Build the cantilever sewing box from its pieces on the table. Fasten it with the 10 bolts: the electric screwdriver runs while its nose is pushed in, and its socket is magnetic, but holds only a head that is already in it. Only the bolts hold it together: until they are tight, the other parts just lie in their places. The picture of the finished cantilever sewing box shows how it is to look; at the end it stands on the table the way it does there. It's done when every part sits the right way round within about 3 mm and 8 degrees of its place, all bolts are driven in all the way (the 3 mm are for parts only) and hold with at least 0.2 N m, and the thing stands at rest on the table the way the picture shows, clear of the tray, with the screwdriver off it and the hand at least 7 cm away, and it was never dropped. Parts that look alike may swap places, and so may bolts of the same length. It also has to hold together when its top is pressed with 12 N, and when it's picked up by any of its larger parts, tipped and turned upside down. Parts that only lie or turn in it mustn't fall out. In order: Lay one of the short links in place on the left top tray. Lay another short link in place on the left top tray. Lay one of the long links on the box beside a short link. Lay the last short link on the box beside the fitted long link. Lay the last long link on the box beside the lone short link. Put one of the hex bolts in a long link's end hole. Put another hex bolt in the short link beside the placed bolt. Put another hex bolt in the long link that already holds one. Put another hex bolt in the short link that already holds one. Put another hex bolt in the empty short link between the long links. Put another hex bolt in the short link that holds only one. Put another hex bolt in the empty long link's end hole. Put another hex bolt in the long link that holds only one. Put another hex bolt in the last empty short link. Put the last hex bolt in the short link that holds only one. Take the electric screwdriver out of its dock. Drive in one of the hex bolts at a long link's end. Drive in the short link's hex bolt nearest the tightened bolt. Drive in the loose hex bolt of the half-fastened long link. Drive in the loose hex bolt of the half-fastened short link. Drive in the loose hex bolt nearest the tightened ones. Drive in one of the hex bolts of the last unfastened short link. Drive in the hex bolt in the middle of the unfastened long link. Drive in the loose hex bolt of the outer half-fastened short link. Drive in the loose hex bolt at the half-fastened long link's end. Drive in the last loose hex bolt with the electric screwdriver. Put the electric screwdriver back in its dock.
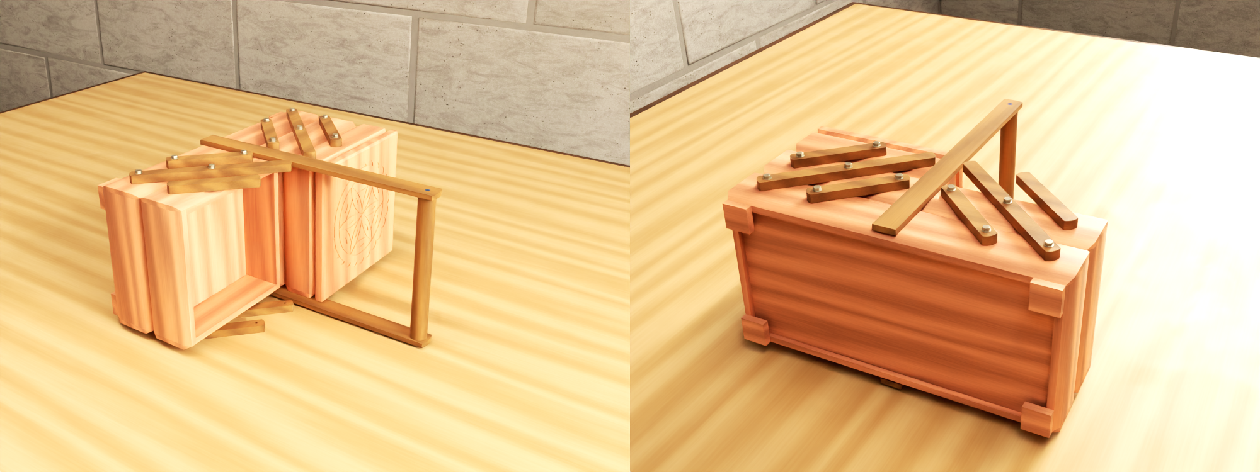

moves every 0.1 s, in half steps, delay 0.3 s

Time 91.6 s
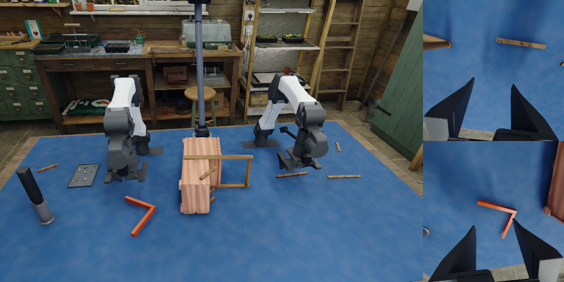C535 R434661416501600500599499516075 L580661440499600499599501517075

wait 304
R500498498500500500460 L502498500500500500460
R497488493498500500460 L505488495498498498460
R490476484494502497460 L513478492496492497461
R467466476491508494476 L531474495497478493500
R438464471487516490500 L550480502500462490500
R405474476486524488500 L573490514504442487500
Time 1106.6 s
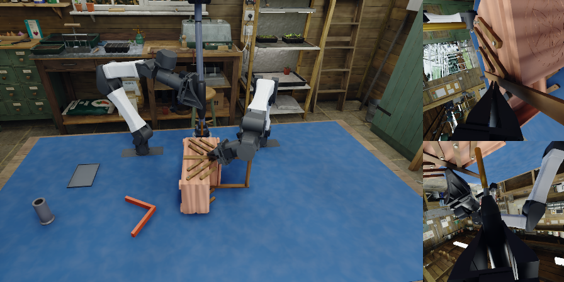C535 R496612464589532468532505595035 L499647441413547513539584462003

R512478498
R513474496
hold
hold
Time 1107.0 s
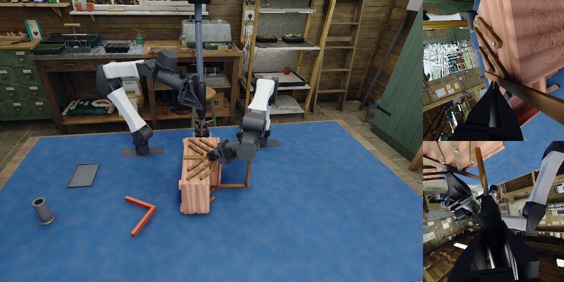C535 R496614465589534468532504595035 L499647441413547513539584462003

hold
hold
hold
hold
hold
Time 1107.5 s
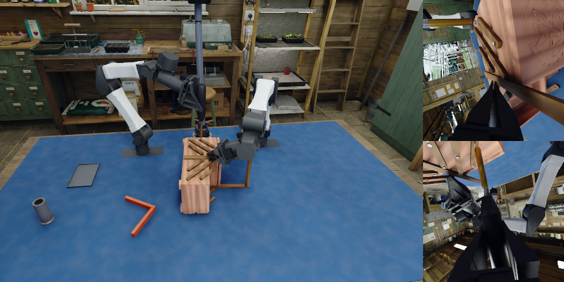C535 R496615465588534468533504594035 L499647441413547513539584462003

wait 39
R514458490
hold
hold
hold
hold
hold
hold
hold
hold
hold
hold
hold
hold
hold
hold
hold
hold
hold
hold
hold
hold
hold
hold
hold
hold
R516460490
R516464488
R516466488
R516468488
R514468490493500483500
R513468492492500485500
R513470494494500487500
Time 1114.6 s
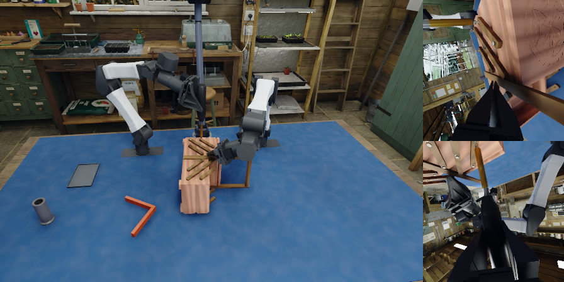C535 R496616465588534467533504594035 L499647441413547513539584462003

R513474496
R511478496496500489500
R511482496495500491500
R511482496495500491500
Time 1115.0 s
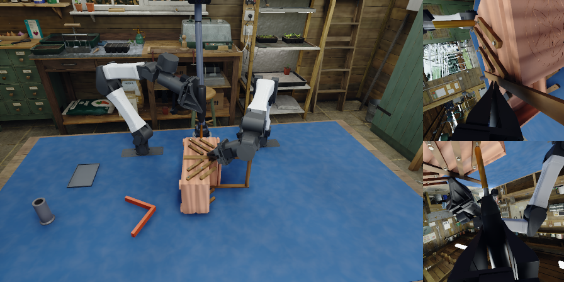C535 R496617465588534467533504594035 L499647441413547513539584462003

hold
hold
hold
hold
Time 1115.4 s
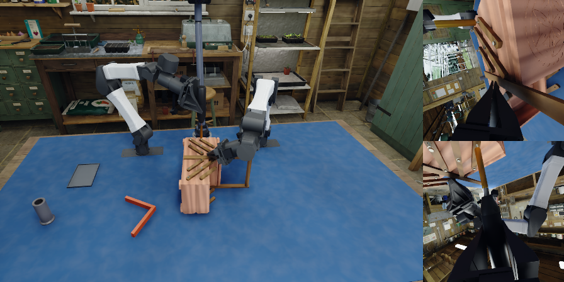C535 R496617465588535468533504594035 L499647441413547513539584462003

hold
hold
hold
hold
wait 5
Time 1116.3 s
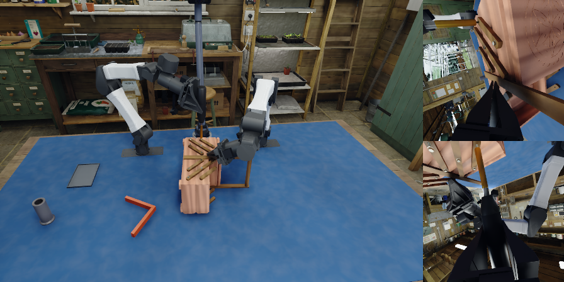C535 R496618465588535468533504594035 L499647441413547513539584462003

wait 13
R505492497499500496500
R498514500502500502500
R489540504508500512500
R480566511513500522500
R473574514516500527500
R473570514
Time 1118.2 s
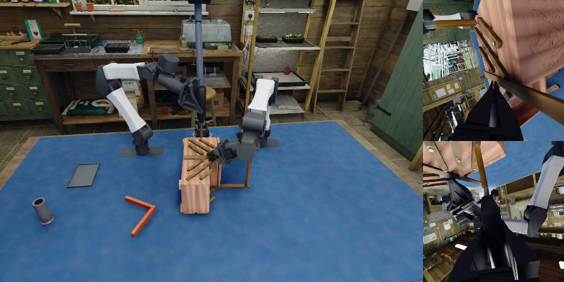C535 R496618465588535467533504594035 L499647441413547513539584462003

R473566516
hold
hold
hold
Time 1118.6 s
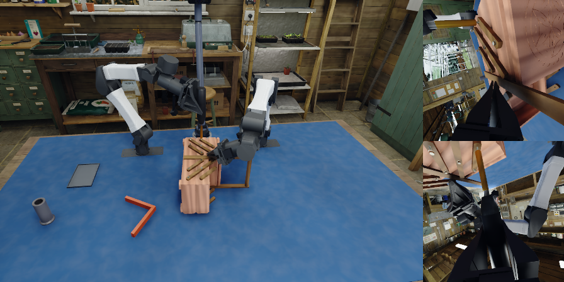C535 R496620464587536467534504594035 L499647441413547513539584462003

hold
hold
hold
hold
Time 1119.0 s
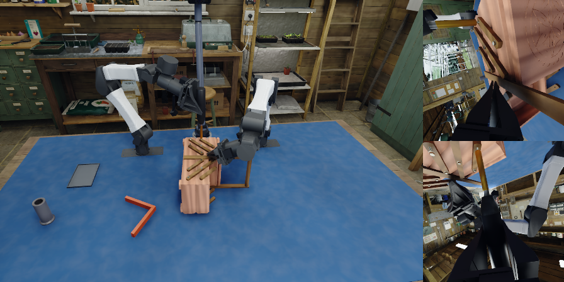C535 R496620464587536467534504594035 L499647441413547513539584462003

hold
hold
hold
hold
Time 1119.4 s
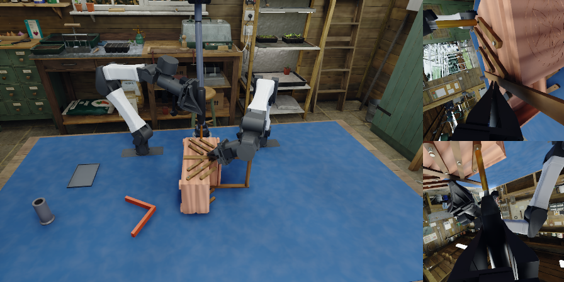C535 R496620464587536467534504594035 L499647441413547513539584462003

hold
hold
hold
hold
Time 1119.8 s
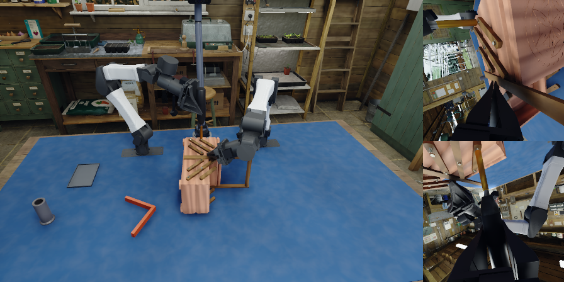C535 R496621464587536467534504594035 L499647441413547513539584462003

hold
hold
hold
hold
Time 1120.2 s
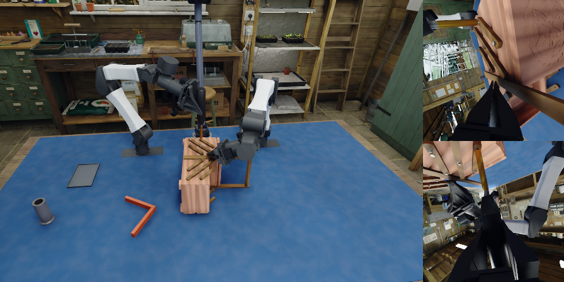C535 R496621464587536467534504594035 L499647441413547513539584462003

hold
hold
hold
hold
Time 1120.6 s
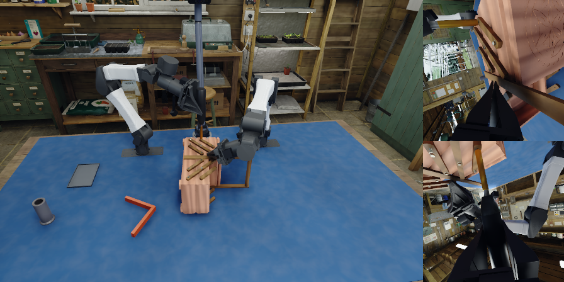C535 R496621464587536467534504594035 L499647441413547513539584462003

hold
hold
hold
hold
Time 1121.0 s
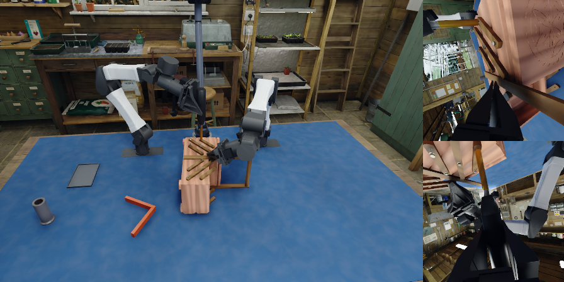C535 R496621464587536467534504594035 L499647441413547513539584462003

hold
hold
hold
hold
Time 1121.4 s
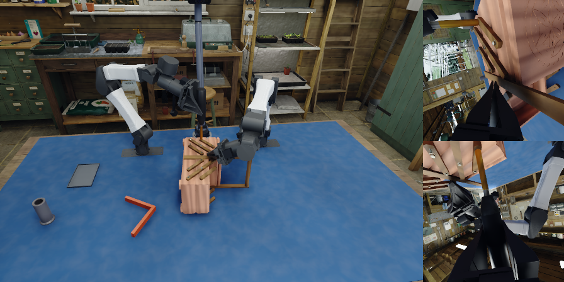C535 R496621464587536467534504594035 L499647441413547513539584462003

hold
hold
hold
hold
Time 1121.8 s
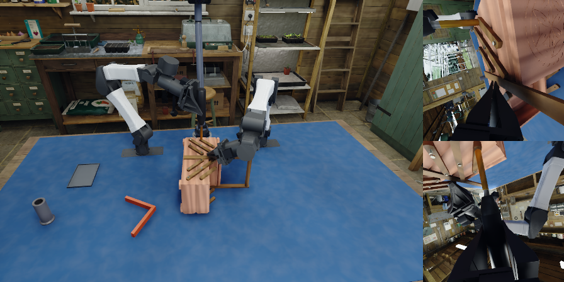C535 R496621464587536467534504594035 L499647441413547513539584462003

hold
hold
hold
hold
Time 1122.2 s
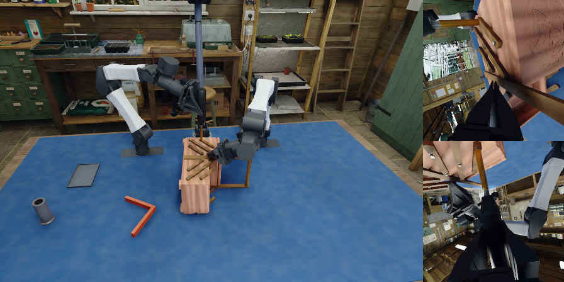C535 R496621464587536468533504594035 L499647441413547513539584462003

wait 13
R474552512
R485528508510502514500
R494498501502502500500
R503470496498502489500
R512448492491502482500
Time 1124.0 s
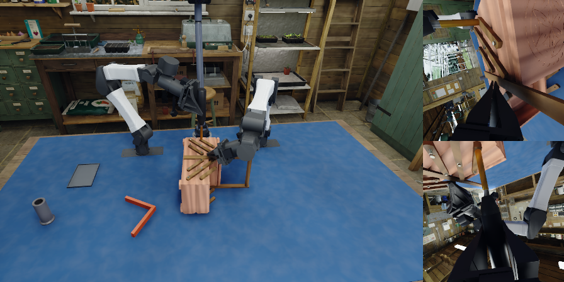C535 R496621465587537468533504594035 L499647441413547513539584462003

R514440490489500480500
R516436490489500480500
R516432490
R515434492489500480500
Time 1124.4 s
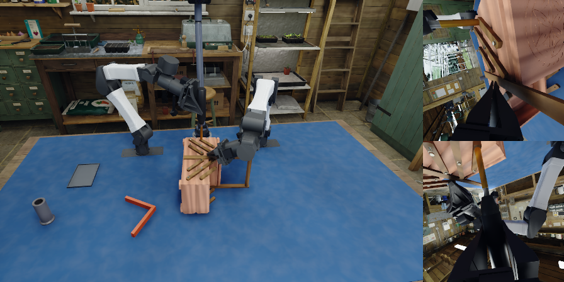C535 R496619465588535468533504594035 L499647441413547513539584462003

R513446494490500484500
R511454494
R503452492494504489500
R493446491495508491500
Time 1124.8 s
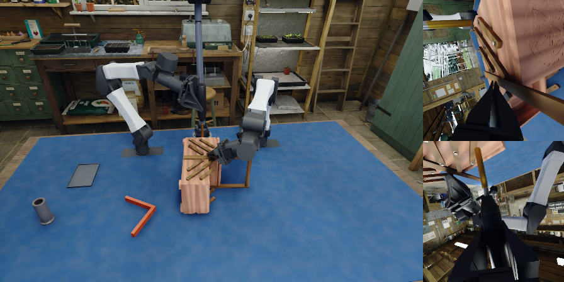C535 R496615464589532467533504594035 L499647441413547513539584462003

R471452493495512493500
R452466496497518495500
R441484498498518498500
R444494497498518498500
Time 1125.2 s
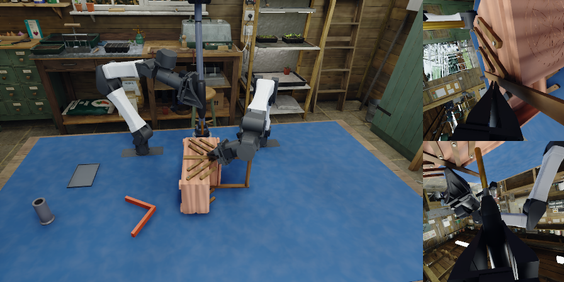C535 R496611464589531466534504594035 L499647441413547513539584462003

R463494492497516493500
R485492491496510489500
R500486490
R506482487
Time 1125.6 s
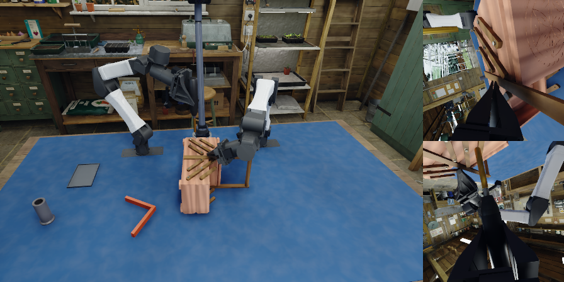C535 R487610465586532460540505591035 L499647441413547513539584462003

R510476487
R510474487
hold
hold
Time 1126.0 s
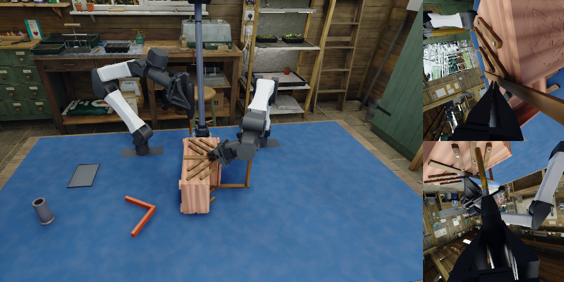C535 R485614465584534458543505590035 L499647441413547513539584462003

R516460490
hold
hold
hold
hold
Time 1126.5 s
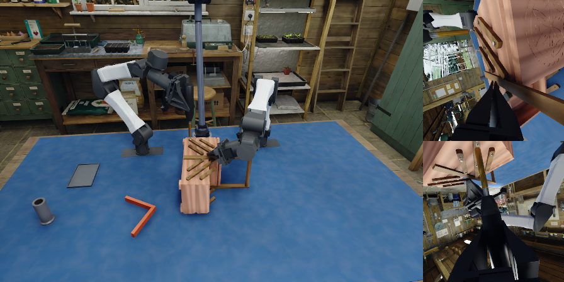C535 R484615464584535458543505590035 L499647441413547513539584462003

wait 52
R519458493
R521454493
R521456493
hold
R518458491
R516460490
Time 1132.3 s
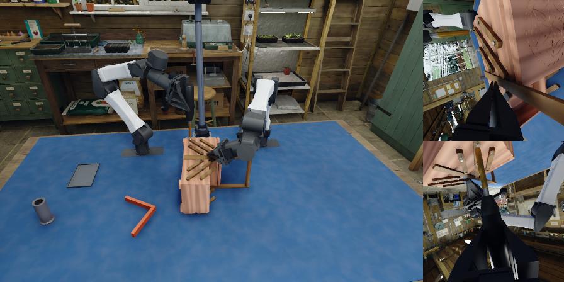C535 R484615464584535458543505590035 L499647441413547513539584462003

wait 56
R516462490
R515464492
R515466492
R513468492
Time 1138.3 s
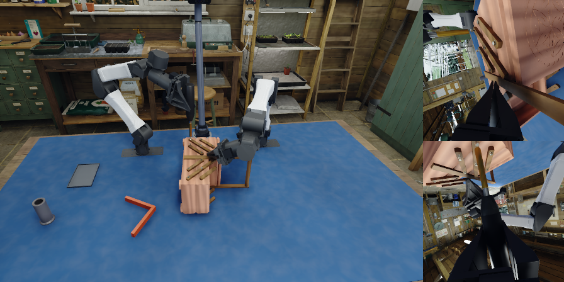C535 R485615464584535458543505590035 L499647441413547513539584462003

R514468490
R516466490
R516468490
R516470490492502485500
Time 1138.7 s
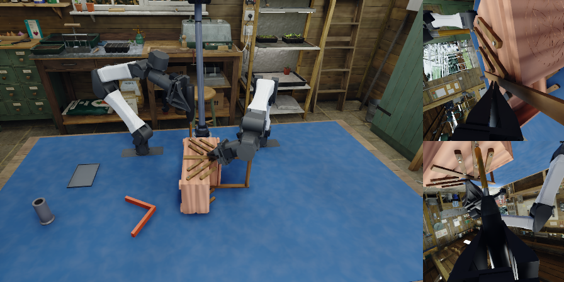C535 R485616465584535459543505590035 L499647441413547513539584462003

R512472492494502487500
R511476494
R509478493496502489500
R509480493
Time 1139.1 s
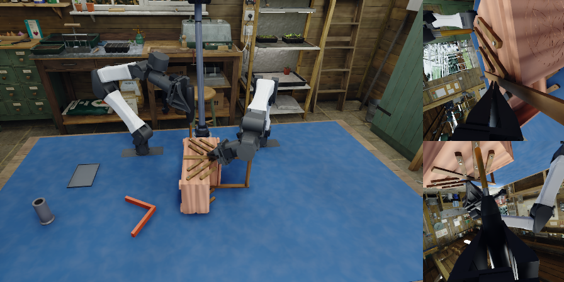C535 R485617465584535458543505590035 L499647441413547513539584462003

R509480493496502489500
hold
hold
hold
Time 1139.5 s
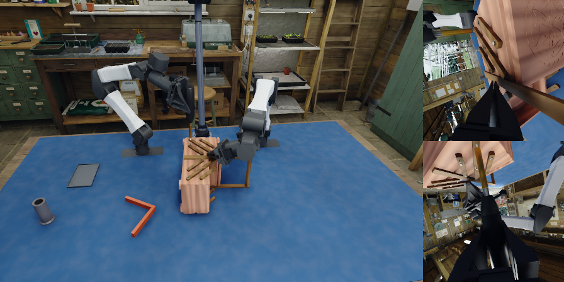C535 R485618465584535458543505590035 L499647441413547513539584462003

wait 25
R507492497499502496500
R500516502504502503500
R491540507508502512500
R480564511515502521500
R475570514518502525500
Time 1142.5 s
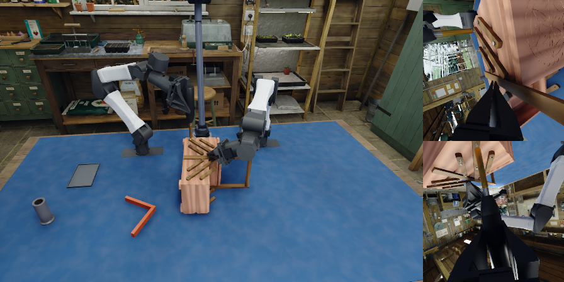C535 R485618465584535458543505590035 L499647441413547513539584462003

R475566516
hold
hold
hold
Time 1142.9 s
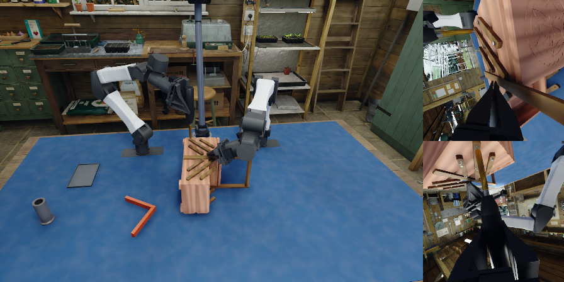C535 R485620464583536458543506590035 L499647441413547513539584462003

hold
hold
hold
hold
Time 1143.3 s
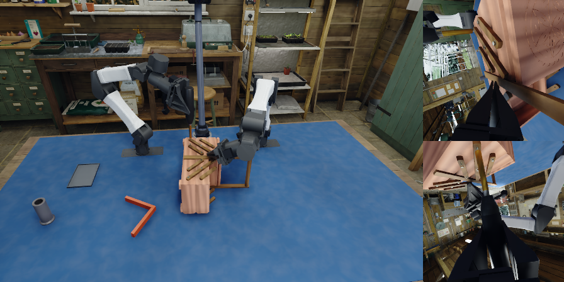C535 R485620464583536457544506590035 L499647441413547513539584462003

hold
hold
hold
hold
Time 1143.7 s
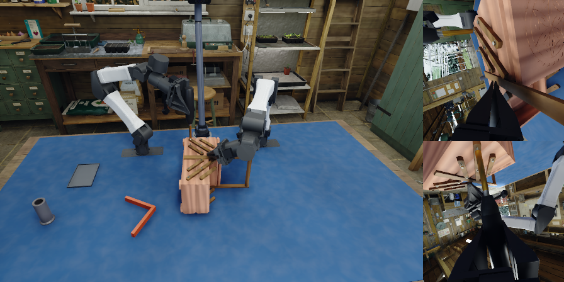C535 R485620464583536457544506590035 L499647441413547513539584462003

hold
hold
R477556518
hold
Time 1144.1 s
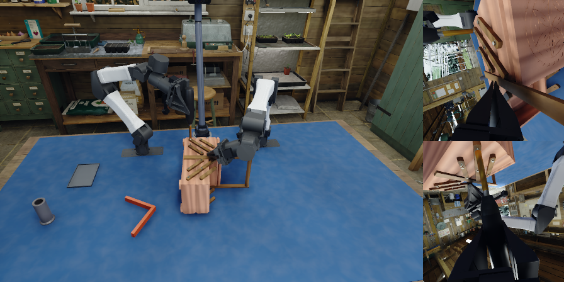C535 R485620464583537457544505590035 L499647441413547513539584462003

hold
hold
hold
hold
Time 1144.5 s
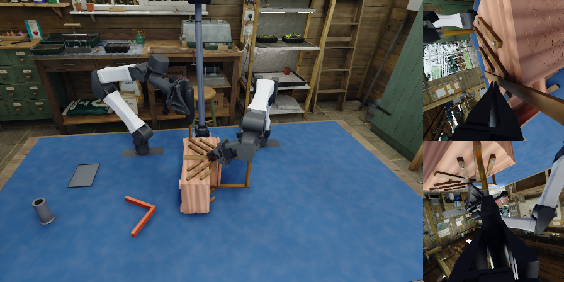C535 R485621464583537457544505590035 L499647441413547513539584462003

hold
hold
hold
hold
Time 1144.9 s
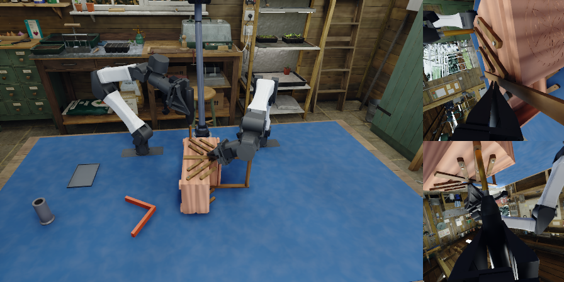C535 R485621464583537457544505590035 L499647441413547513539584462003

hold
hold
hold
hold
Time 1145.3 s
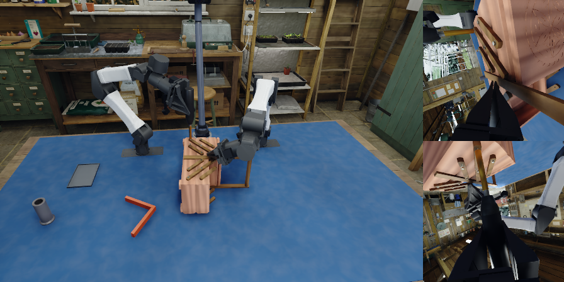C535 R485621464583537457544505590035 L499647441413547513539584462003

hold
hold
hold
hold
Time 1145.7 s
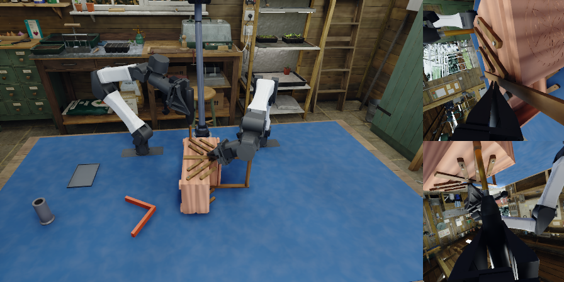C535 R485621464583537457544505590035 L499647441413547513539584462003

hold
hold
hold
hold
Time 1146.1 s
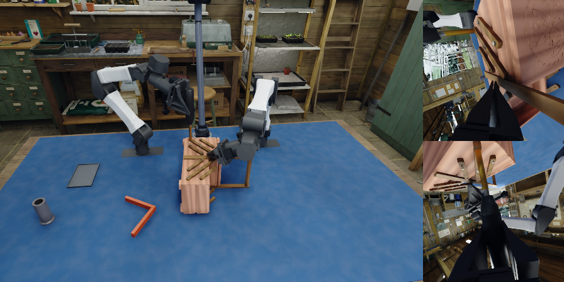C535 R485621464583537457544505590035 L499647441413547513539584462003

hold
hold
hold
hold
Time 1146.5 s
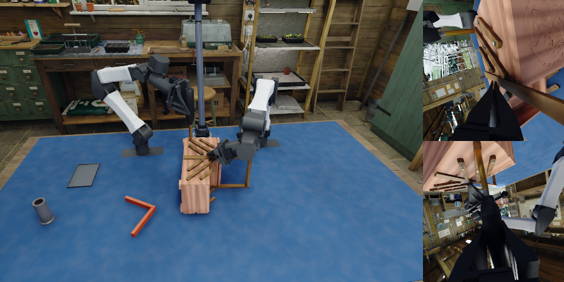C535 R485621464583537457544505590035 L499647441413547513539584462003

hold
hold
hold
hold
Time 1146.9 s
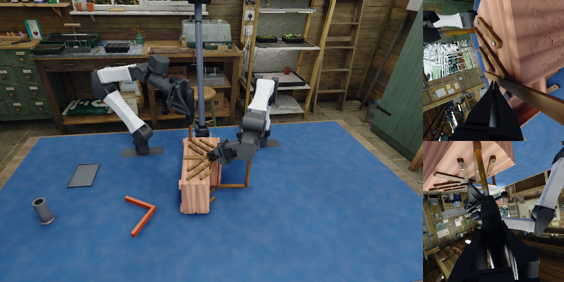C535 R485621464583537458543506590035 L499647441413547513539584462003

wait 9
R479542515513500516500
R490516511507500505500
R499486504501500494500
R508460499494500485500
R515444494491500480500
R520440491489500480500
R520434491
R518430491
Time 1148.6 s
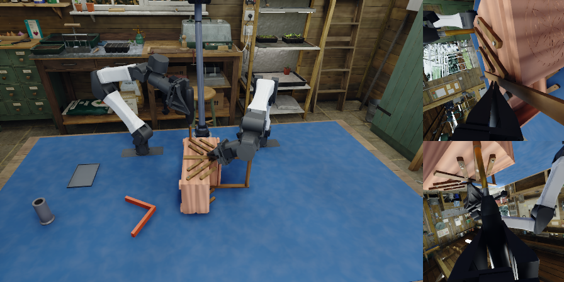C535 R484619465584535458544505590035 L499647441413547513539584462003

R516430490489500478500
R513442492491500482500
R512450492494502485500
R512444486494506487500
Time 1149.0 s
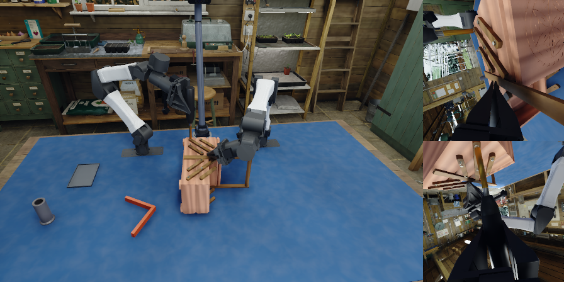C535 R485618465584535458543505590035 L499647441413547513539584462003

R508444475496516489500
R505454458499532492500
R498466441499548492500
R491478432501558494500
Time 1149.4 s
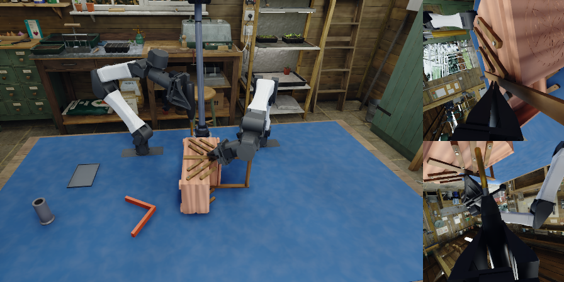C535 R485613464584532457544505590035 L499647441413547513539584462003

R487482429499560494500
R489478431496558489500
R491476442492550487500
R495476457
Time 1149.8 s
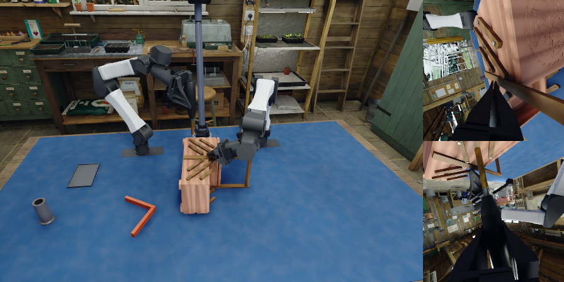C535 R486611460577534447555505583035 L499647441413547513539584462003

R499474469491526482500
R506476479
R512476486491510480500
R514474490
